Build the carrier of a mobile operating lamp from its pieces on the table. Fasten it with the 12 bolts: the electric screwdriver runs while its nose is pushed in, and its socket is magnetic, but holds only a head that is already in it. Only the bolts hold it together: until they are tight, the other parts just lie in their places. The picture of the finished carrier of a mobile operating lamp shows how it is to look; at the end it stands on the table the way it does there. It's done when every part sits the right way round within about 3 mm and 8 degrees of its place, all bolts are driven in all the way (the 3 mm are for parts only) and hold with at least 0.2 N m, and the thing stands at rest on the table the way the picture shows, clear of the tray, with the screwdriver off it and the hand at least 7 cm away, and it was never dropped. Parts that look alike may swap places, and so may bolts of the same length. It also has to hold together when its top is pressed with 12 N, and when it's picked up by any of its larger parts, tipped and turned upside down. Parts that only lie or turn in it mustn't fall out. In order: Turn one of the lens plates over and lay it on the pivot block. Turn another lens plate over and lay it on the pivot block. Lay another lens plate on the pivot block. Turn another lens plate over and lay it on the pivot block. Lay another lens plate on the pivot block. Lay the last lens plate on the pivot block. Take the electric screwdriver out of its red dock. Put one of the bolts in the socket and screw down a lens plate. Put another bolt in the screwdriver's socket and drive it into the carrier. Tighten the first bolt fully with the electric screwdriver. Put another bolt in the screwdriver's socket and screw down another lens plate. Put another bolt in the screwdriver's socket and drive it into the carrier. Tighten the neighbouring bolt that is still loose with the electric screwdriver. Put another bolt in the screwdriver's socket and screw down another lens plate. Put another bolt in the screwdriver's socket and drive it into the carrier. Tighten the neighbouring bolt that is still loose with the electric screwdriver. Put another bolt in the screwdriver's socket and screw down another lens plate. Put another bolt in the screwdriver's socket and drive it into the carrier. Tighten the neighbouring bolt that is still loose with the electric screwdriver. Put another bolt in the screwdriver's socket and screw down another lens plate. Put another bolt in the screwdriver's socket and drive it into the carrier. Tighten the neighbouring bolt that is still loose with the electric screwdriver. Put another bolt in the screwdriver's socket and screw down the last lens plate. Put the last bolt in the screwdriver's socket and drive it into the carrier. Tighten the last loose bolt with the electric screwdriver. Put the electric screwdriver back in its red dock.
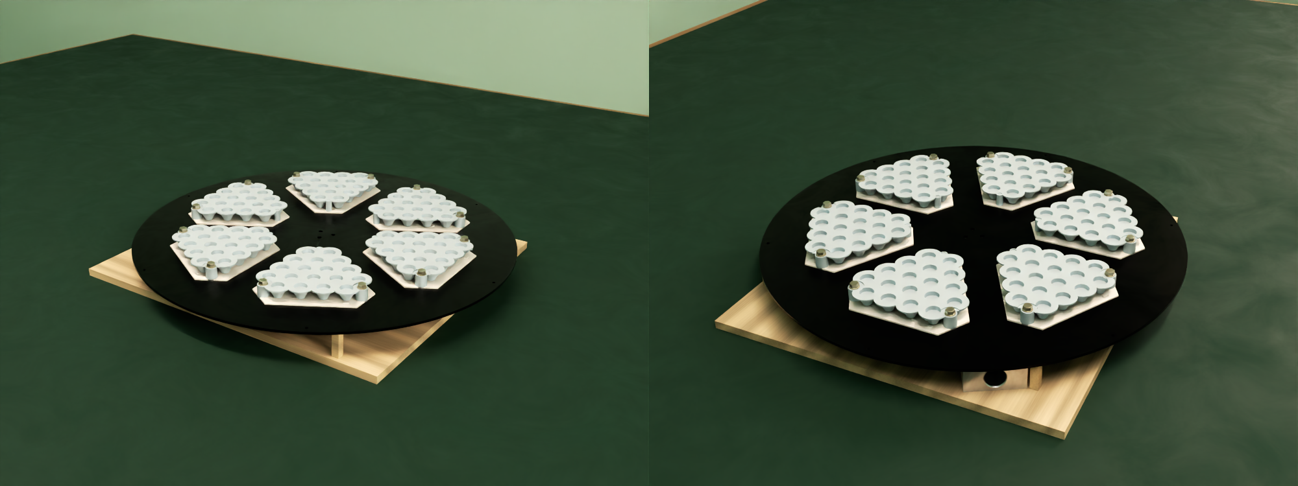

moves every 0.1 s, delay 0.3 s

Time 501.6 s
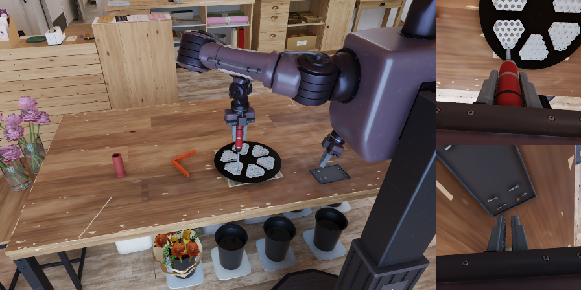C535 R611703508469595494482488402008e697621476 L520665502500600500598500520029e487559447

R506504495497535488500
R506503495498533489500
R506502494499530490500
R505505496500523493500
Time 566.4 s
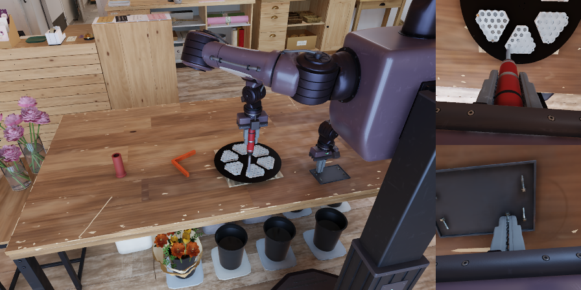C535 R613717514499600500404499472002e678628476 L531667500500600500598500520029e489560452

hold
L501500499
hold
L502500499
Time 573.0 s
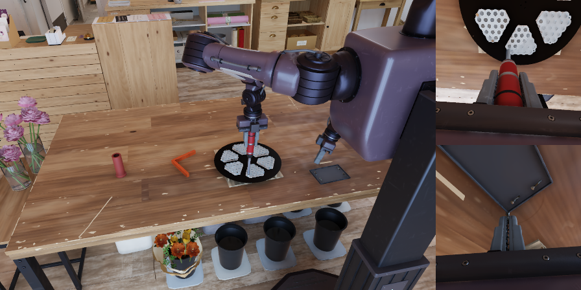C535 R607705515468595493481487403002e691620482 L531670499500600500598500520029e490561452

R494495501515468515500
R494493502517469515500
R495493501519470515500
R494493501520471516500
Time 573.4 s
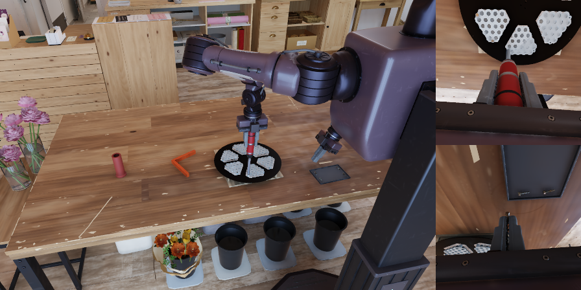C535 R604703516452587490533508406002e696616484 L531670499500600500598500520029e489563451

R495494501521472516500
R495494501522473516500
R494493501523474516500
R494493501524475517500
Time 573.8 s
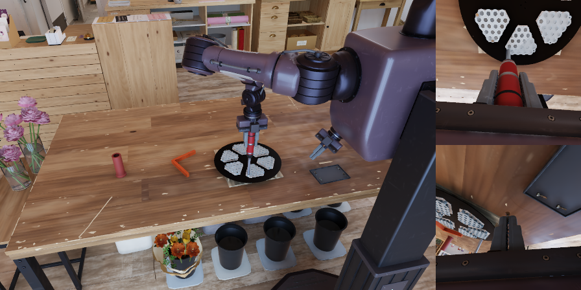C535 R601700517438577487565542437002e698613485 L531670499500600500598500520029e489563451

R495493500525476517500
R495492501527478517500
R495493501528480517500
R495493501528480517500
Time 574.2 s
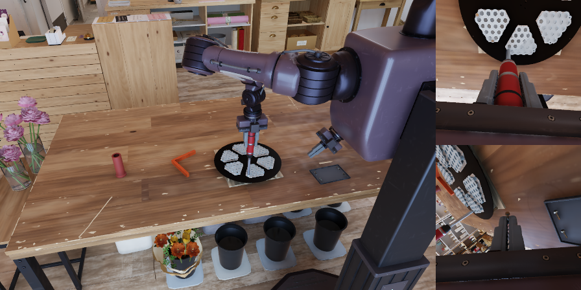C535 R598697518425565484567573486002e699612486 L531670499500600500598500520029e489563451

R495492501529482517500
R495492502530483518500
R495493501530485518500
R495493501531486518500
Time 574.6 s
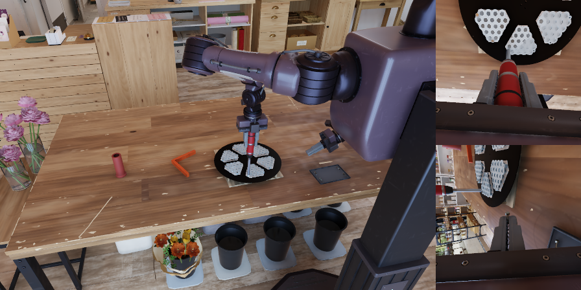C535 R596694518415551483541582539002e699610487 L531670499500600500598500520029e489563451

R495493500532488518500
R496493501532489518500
R497493500530491517500
R497493501527494515500
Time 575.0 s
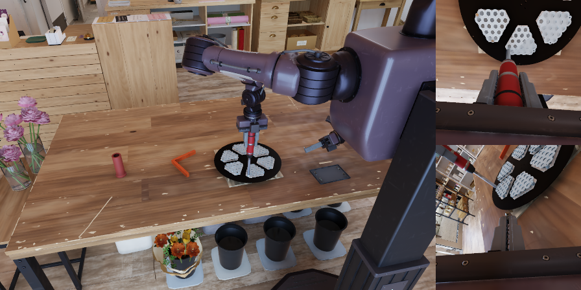C535 R594691519408534481506560579002e696611489 L531670499500600500598500520029e489563451

R498495500522496512500
R498496500516497509500
R499497500509498505500
hold
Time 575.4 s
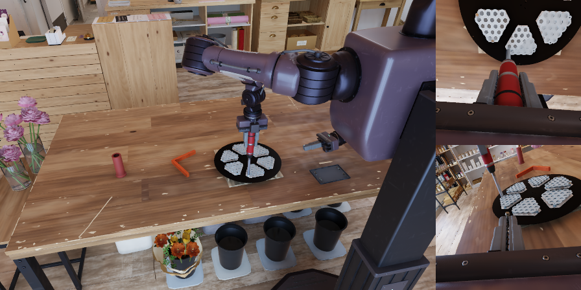C535 R592688520404518480484517597002e693613489 L531670499500600500598500520029e489563451

hold
hold
hold
hold
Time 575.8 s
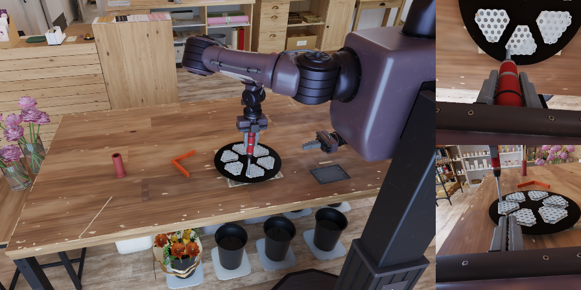C535 R591687520403513480480500598002e691614489 L531670499500600500598500520029e489563451

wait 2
L501501499500498500500
L500499499500496500500
L500497498500495500500
L500497498
L501496499
L501494499
